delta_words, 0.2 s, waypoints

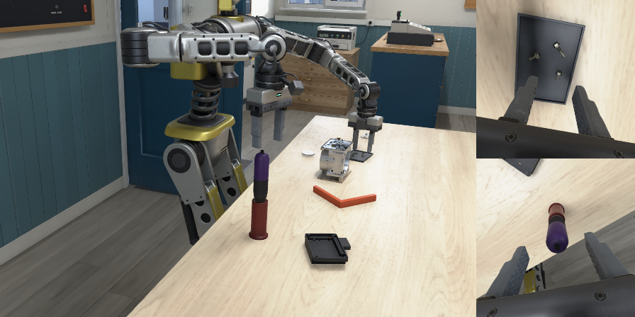R 77 324 1084, 0 100 0, -65 0 -76, 70. L 467 534 1710, 0 100 0, 81 0 -59, 44. Base. Camera 1338, 1 33 95, 100 -3 0

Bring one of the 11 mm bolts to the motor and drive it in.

L right 0 tipaway 0 B500500500
